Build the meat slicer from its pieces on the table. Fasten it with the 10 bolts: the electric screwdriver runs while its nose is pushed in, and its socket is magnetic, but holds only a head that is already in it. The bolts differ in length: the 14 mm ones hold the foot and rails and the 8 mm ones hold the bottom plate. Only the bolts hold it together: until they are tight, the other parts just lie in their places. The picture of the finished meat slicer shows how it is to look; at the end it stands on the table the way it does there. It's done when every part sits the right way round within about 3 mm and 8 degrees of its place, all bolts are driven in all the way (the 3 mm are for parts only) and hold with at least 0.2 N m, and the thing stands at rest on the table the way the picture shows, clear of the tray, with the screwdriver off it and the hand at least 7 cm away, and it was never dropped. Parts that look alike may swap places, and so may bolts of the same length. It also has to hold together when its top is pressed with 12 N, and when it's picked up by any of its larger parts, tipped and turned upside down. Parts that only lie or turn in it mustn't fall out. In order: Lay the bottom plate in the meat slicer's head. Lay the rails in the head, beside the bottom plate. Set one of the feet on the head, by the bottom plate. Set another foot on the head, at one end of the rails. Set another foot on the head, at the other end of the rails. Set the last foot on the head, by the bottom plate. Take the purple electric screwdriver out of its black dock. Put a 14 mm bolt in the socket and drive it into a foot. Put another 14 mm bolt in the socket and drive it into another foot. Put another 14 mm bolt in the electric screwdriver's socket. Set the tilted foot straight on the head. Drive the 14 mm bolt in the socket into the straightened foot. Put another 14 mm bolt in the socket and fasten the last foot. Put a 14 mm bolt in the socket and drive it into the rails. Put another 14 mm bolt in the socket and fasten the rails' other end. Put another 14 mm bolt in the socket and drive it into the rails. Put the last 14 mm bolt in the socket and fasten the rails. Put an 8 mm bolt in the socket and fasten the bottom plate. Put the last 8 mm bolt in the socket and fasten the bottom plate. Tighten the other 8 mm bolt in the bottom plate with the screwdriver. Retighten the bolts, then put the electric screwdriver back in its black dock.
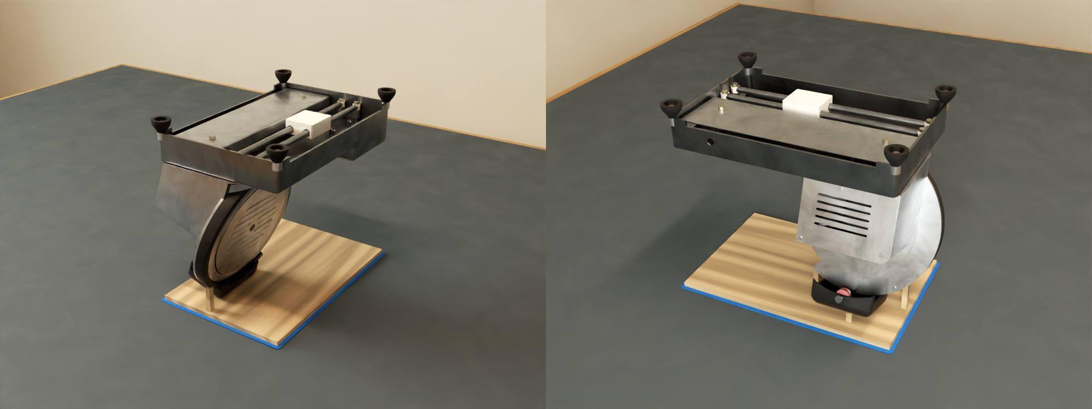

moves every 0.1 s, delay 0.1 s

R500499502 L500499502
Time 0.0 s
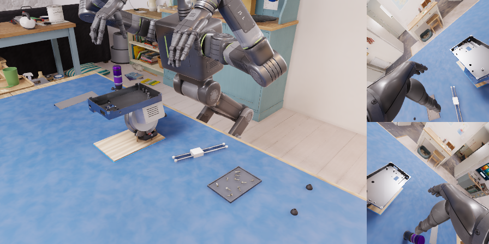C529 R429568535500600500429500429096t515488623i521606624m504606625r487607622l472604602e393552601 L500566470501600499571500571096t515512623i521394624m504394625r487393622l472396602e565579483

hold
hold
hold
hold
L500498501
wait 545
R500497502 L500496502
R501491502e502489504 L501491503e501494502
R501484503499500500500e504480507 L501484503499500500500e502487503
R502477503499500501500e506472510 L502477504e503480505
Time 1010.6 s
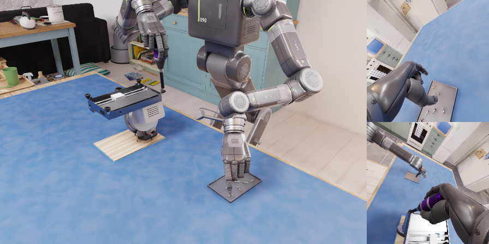C529 R477572496505600502543500410028t517527625i523571625m506570625r490543556l478542551e436568574 L529641421503599484507515599041t515490624i515413626m506456574r490460566l479461560e600597491

L478482542475518493500t500497500i500511500
L478484542476520492500t500499500i500505500
L480485539477520492500t500499500i500504500
L482485536479520491500i500504499
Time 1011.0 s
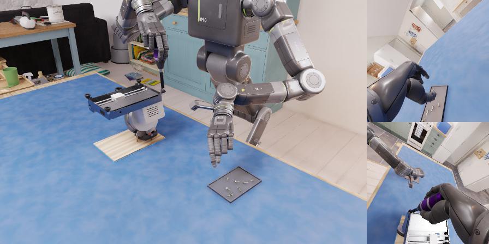C529 R477572496505600502543500410028t517527625i523571625m506570625r490543556l478542551e436568575 L521634435505588452533544584025t515481625i515426626m506457574r490460566l479461560e605598496

L485486534481520491500t500490499i501512498m500500498r500500498l500499498
L485486534482520491500t501484497i502517496m500500497r500500497l501500497e511493499
L486486536483520491500t500501500i500497501m500500501r500500501l500500501
L485485538482521491500i499491502m500500502r500500502l500500502
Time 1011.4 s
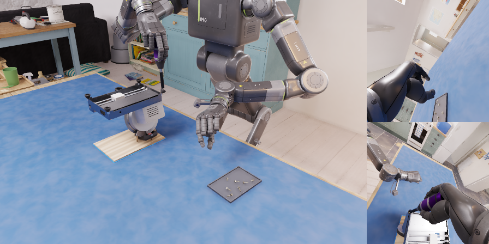C529 R477572496505600502543500410028t517527625i523571625m506570625r490543556l478542551e436568574 L515628448499571430559557557010t515472624i516437624m506457572r490460564l479461558e609598498

L486485541481521491500
Rt500532488 L486486544480521491500
L486486546479520492500t500501500
L485487546479519492500e502499500
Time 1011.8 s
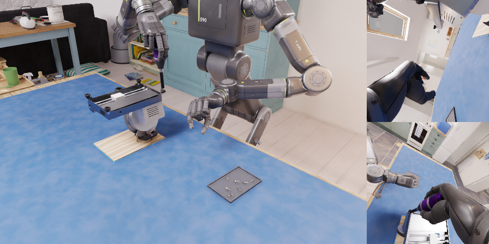C529 R477572496505600502543500410028t517527625i523571625m506570625r490543556l478542551e436568574 L509622464484552416578559522021t515479624i515428626m506457574r490460566l479461560e613596498

Rt501532488i498484496 L485487546479518492500
L485487545479517492500
L485487545479517492500
L486487544479516492500
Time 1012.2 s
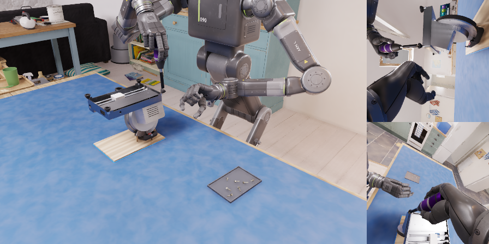C529 R477572496505600502543500410028t516527624i523571625m506570625r490543556l478542551e436568574 L502616481467529410585550485021t515479624i515428626m506457574r490460566l479461560e613596499

L485487544478516493500
L485488542479515493500e493502496
L485488540480515493500
L485489532482513493500
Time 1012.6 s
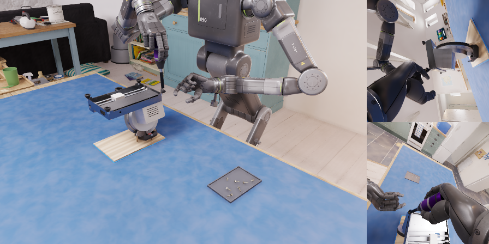C529 R477572496505600502543500410028t516527624i523570625m506570625r490543556l478542551e436568574 L496611499450507414583532454021t515479624i515428626m506457574r490460566l479461560e611597499

L485491523486510495500
L485493510491507496500
L487496500495504498500
L490497494498502499500
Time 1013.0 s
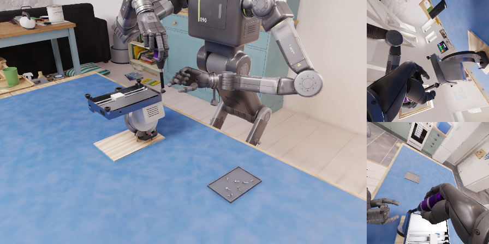C529 R477572496505600502543500410028t516527624i523571625m506570625r490543556l478542551e436568574 L490607508438495422577515438021t515479624i515428626m506457574r490460566l479461560e608598497

L493499494
L496499497
hold
hold
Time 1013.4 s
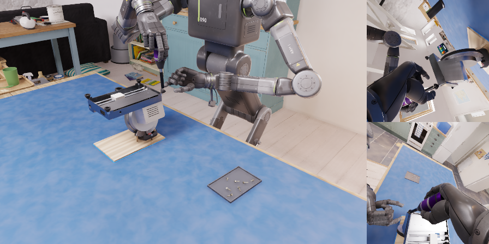C529 R477572496505600502543500410028t516527624i523571625m506570625r490543556l478542551e436568574 L487607506437494423576513437021t515479624i515428626m506457574r490460566l479461560e606598496

hold
hold
hold
Rt502532488
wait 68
L498499499
L497499497
L494498494
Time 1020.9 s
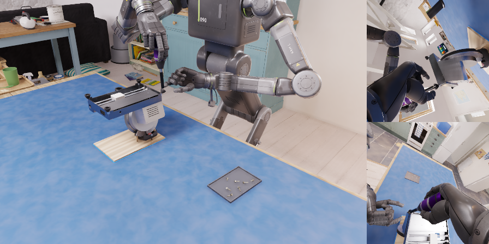C529 R477572496505600502543500410028t517527624i523571625m506570625r490543556l478542551e436568574 L486607506437494423576513437021t515479624i515428626m506457574r490460566l479461560e606598496

L492498492
L491498491499500500500
L491498491
L492498492
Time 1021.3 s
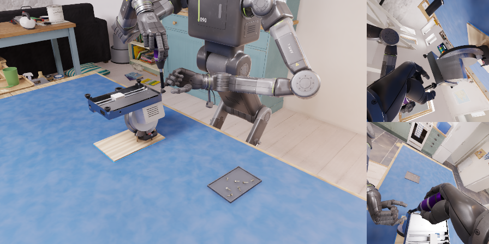C529 R477572496505600502543500410028t517527624i523571625m506570625r490543556l478542551e436568574 L484606502437494423576513437021t515479624i515428626m506457574r490460566l479461560e604598495

L493499494
L495499496
hold
L499499500
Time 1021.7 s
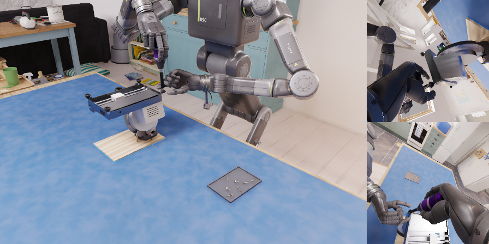C529 R477572496505600502543500410028t517527624i523571625m506570625r490543556l478542551e436568574 L481606499437494423576513436021t515479624i515428626m506457574r490460566l479461560e602598494

hold
Lt500495500i500506500
hold
Lt500495500i500506500
Lt500496500i500506500
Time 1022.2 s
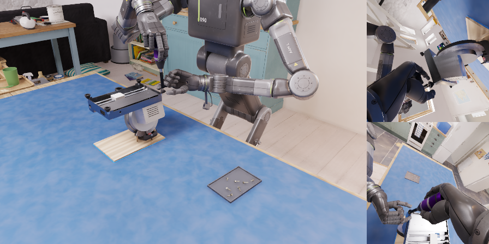C529 R477572496505600502543500410028t517527624i523571625m506570625r490543556l478542551e436568574 L481606499437494423576513436016t515476624i515432626m506457574r490460566l479461560e602598493

Lt500496500i500506500
Lt499496500i500507500
Lt500496500i501507500
Rt501531488i498483495 Lt500499500i500501499
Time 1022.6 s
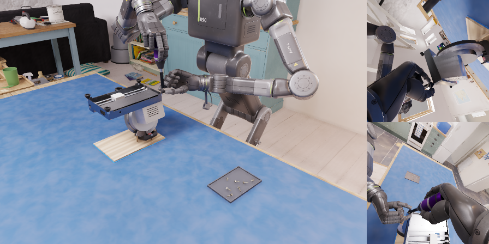C529 R477572496505600502543500410028t517527625i523571625m506570625r490543556l478542551e436568574 L481606499437494423576513436008t515471624i515438626m506457574r490460566l479461560e602598493

Lt500496499i501506498m500500499r500500499l500500499
R500499501 Lt501492498i502510497m500500497r500500497l500500497
Ll501500497
Lt500492498i501510497m500500497r500500497
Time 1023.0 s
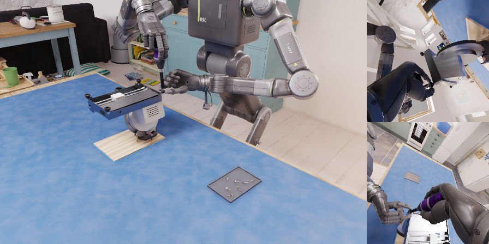C529 R477573496505600502543500410028t517527624i523570625m506570625r490543556l478542551e436568574 L481606499437494423576513436007t515470624i516440626m506456573r490460565l479461559e602598493

Lt500492498m500500497r500500497l501499498
Lm500500497l500500498
Lm500500497r500500497l500500498
Lm500500497r500500497l500500498
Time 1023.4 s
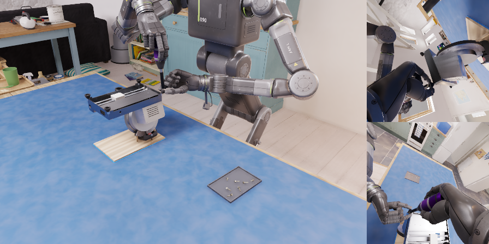C529 R477573496505600502543500410028t517527624i523570625m506570625r490543556l478542551e436568574 L481606499437494423576513436007t515470624i516441626m506456569r490460562l479460556e602598493

Lm500500497l500499498
Lm500500497r500499498l500499498
Lm500500497
Lm500499498r499499498l500499499
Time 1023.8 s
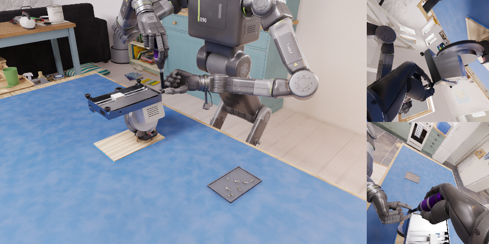C529 R477573496505600502543500410028t517527624i523570625m506570625r490543556l478542551e436568574 L481606499437494423576513436007t515471624i516441626m507456566r490459559l479460553e602598493

Lr499499499l500499499
hold
Lr500499499
Lr500499499
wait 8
Rt502531488
hold
hold
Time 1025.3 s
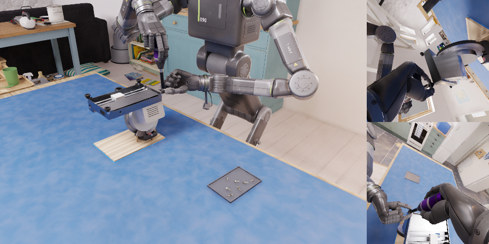C529 R477573496505600502543500410028t517527624i523570625m506570625r490543556l478542551e436568574 L481606499437494423576513436007t515470624i516441626m507455564r490458557l478458552e602598493

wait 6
Li501508498
hold
hold
hold
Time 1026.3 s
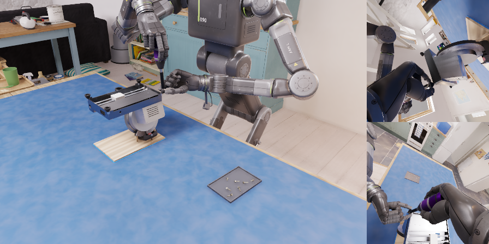C529 R477573496505600502543500410028t517527624i523570625m506570625r490543556l478542551e436568574 L481606499437494423576513436007t515470624i515440626m507455564r490458557l478458552e602598493

Li501509497
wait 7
Rt501531488
hold
hold
hold
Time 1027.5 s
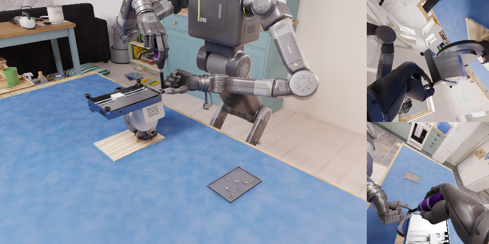C529 R477573496505600502543500410028t517527624i523570625m506570625r490543556l478542551e436568574 L481606499437494423576513436007t515470624i516441626m507455564r490458557l478458552e602598493

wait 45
R500498502
R501497502e495494502
R501496503e493491503
R502495503
R502495503
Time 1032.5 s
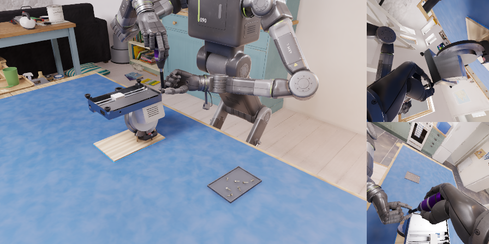C529 R477572497505600502543500410028t516527624i523570625m506570625r490543556l478542551e435567575 L481606499437494423576513436007t515470624i516441626m507455564r490458557l478458552e602598493

R502494503 Lt500491498
R502493503
R502491503
R501489503
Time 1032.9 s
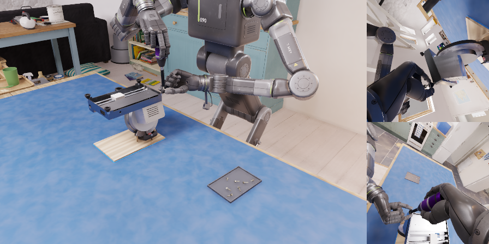C529 R478571497505600502543500410028t516527624i523570625m506570625r490543556l478542551e435566575 L481606499437494423576513436007t515470624i516441626m507455564r490458557l478458552e602598493

R498486503
R496484503
R491482503e493484502
R486480504e488478506
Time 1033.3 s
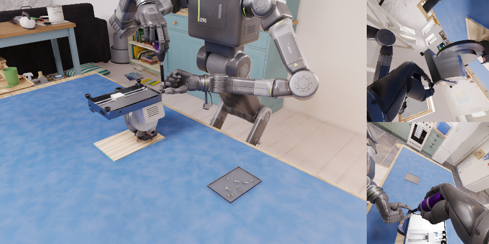C529 R478566498505600502543500410028t516527624i523570625m506570625r490543556l478542551e434563574 L481606499437494423576513436007t515470624i516441626m507455564r490458557l478458552e602598493

R480481506 Lt501491498
R475485509e488487512
R470489511 Li501508498
R467492513t502531488
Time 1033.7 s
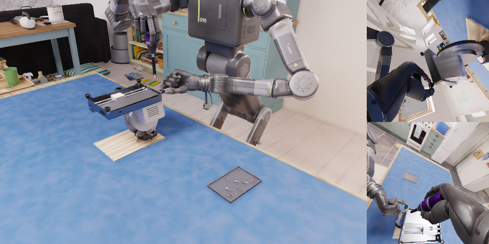C529 R469560500505600502543500410028t516527624i523570625m506570625r490543556l478542551e430556577 L481606499437494423576513436007t515470625i516441626m507455564r490458557l478458552e602598493

R467493514
R469493514
R475494512
R482495508
